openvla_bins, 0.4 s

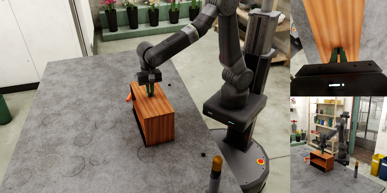R 25 -11 1157, 8 81 58, -97 21 -16, 7. Base. Camera 867, -8 -81 -59

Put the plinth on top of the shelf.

127 128 129 128 128 128 52 128 128 128
